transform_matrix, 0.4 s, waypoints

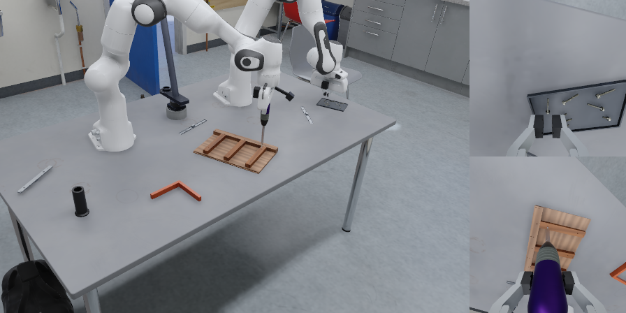R 513 79 220, 0 0 -100, 56 -83 0, 35. L 346 739 44, 0 1 -100, 98 19 0, 10. Camera 1582 -1088 986, -61 58 -54, 67 74 4
right matrix: 0.826 0.564 -0.004 0.513 0.564 -0.826 -0.003 0.079 -0.005 0.000 -1.000 0.220; gripper: 0.035
left matrix: -0.186 0.983 0.000 0.346 0.983 0.186 0.006 0.739 0.006 0.001 -1.000 0.044; gripper: 0.010

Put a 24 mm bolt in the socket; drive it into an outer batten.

right matrix: 0.826 0.564 -0.004 0.513 0.564 -0.826 -0.002 0.079 -0.004 0.000 -1.000 0.212; gripper: 0.000
